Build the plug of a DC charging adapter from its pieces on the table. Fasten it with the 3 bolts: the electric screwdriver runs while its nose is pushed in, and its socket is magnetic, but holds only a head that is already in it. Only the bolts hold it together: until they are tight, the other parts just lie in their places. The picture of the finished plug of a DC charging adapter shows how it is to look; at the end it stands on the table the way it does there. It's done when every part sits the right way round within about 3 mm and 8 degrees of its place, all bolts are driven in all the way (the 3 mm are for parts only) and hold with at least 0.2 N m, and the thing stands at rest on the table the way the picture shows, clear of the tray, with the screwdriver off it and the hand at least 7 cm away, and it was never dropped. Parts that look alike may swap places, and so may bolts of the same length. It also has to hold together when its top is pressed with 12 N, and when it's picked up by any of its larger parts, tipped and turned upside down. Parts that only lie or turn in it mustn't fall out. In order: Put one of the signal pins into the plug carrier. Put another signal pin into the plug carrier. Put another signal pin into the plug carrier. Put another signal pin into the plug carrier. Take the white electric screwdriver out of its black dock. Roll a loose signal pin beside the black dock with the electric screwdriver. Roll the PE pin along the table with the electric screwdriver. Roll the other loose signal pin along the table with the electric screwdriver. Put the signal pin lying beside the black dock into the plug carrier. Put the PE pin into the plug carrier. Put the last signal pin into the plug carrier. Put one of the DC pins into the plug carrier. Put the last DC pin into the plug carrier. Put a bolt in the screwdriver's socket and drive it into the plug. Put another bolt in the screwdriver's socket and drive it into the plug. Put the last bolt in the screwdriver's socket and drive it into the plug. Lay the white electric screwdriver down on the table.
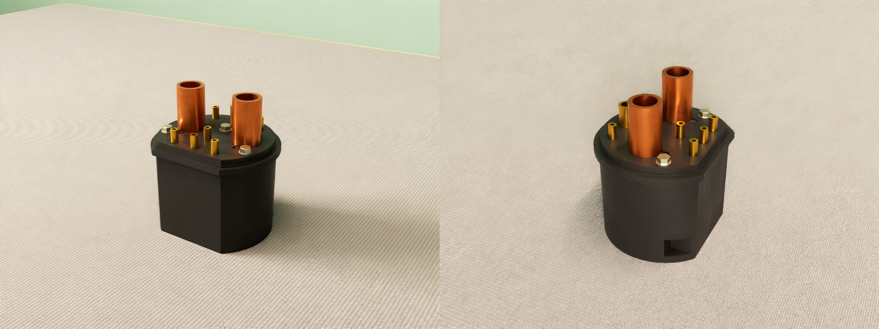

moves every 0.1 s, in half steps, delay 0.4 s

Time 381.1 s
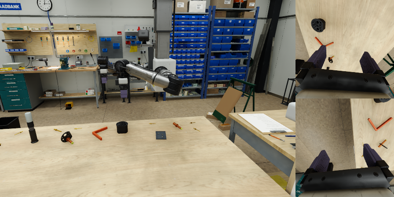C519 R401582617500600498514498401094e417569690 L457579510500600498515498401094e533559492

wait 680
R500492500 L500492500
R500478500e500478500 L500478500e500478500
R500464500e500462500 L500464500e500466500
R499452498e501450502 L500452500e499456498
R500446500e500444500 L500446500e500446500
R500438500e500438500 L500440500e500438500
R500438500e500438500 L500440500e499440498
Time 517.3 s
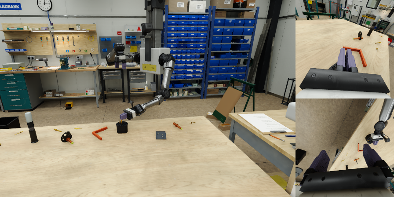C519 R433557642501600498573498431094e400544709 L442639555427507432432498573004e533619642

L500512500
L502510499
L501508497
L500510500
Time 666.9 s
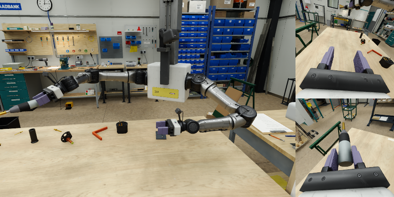C519 R359569447435532431427500568037e393559562 L508607453400499492492500600056e633602473

Le502524492
Le501522493
Le500522491
Re509520495 Le500520491
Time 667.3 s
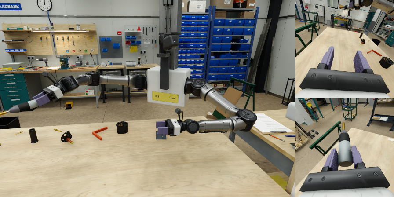C519 R359569447435532431427500568037e394564561 L507608453400499492492499600056e633607472

Re510520494 Le500520491
Re510524494 Le500520491
Re510526494 Le500518491
Re511524491 Le498518492
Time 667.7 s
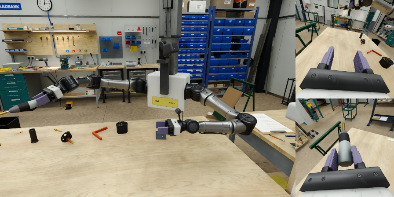C519 R359569447435532431427500568037e395569560 L507607453400500492492499600056e633612471

Re511524491
Re511524491
Re511522491
Re510522492
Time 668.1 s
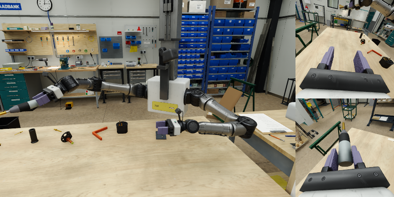C519 R359569447435532431427500568037e397574559 L507607453400499492492500600056e633616469

Re510520492
Re510518492
Re510518492
hold
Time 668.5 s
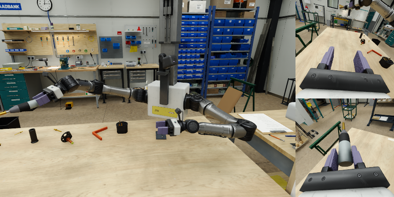C519 R359569447435532431427500568037e399579557 L507607453400499492492499600056e633620468

R500500500e508514493
hold
Re510516492
L500500500500500500500
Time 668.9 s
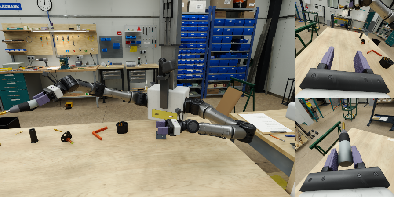C519 R359569447435532431427500568037e402583555 L507607453400499492492499600056e633622467

hold
Re504506495
hold
R499500498
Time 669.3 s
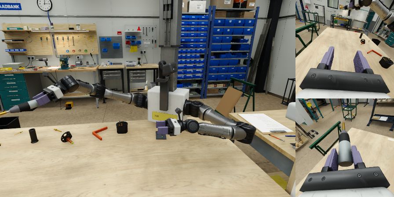C519 R359569447435532431427500568037e403586554 L508607453400499492492500600056e632624467

hold
hold
hold
hold
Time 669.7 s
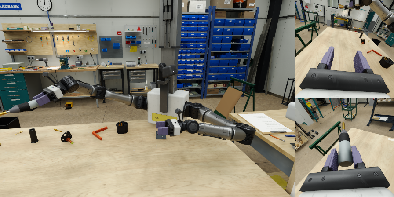C519 R359569447435532431427500568037e404588553 L507608453400500492492499600056e632625466

hold
hold
hold
hold
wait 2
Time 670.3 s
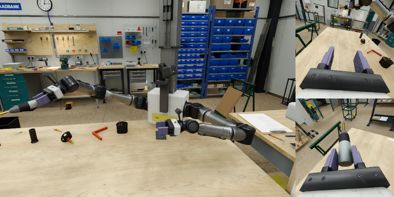C519 R359569447435532431427500568037e404587553 L508608453400500492492499600056e632625466

hold
R493498508498502501500
R485498518498504501500
R471498534499510503500
R457498554499516503500
R442498569498520501500
R436498575498520501500
R435500577498522501500
R435502580500522500500
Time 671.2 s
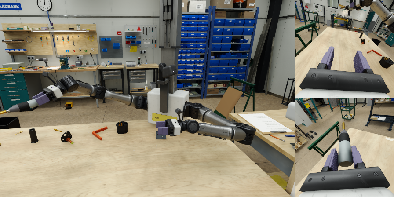C519 R356569451432532433430500571037e403588556 L508608453400500492492499600056e632625466

R437504581500522500500
R437506581498522501500e484504545
R437512581498522501500
R436518579501522502500
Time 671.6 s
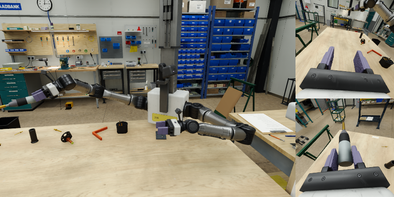C519 R343569468423532445442500581037e398589565 L507608453400500492492499600056e632625466

R439524575501520502500
R442530573498520501500
R445536574498520501500
R447540573500520500500
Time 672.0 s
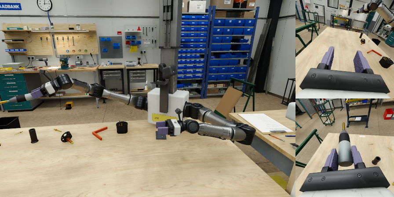C519 R329572485415532458456500590037e394591575 L508608453400500492492499600056e632625466

R448546570501520502500
R448552566499518503500
R448556563499518503500e490522535
R451558564500518500500
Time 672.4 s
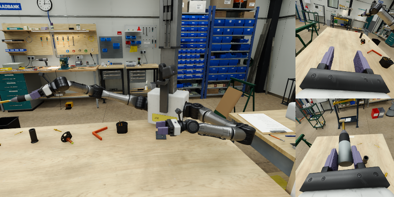C519 R317578502410533472471500596037e391596583 L508608453400500492492499600056e632625466

R453560563500516500500
R452562561501516502500
R454558560501518502500
R454556562501518502500
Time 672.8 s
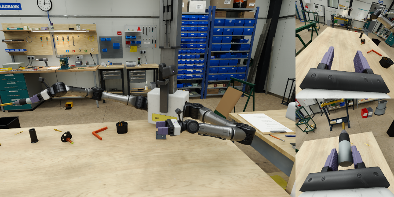C519 R306590517407533485485500599037e388601591 L508608453400500492492499600056e632625466

R454560562499516503500
R456564561499516503500
R460570552500514500500
R463576544500512500500
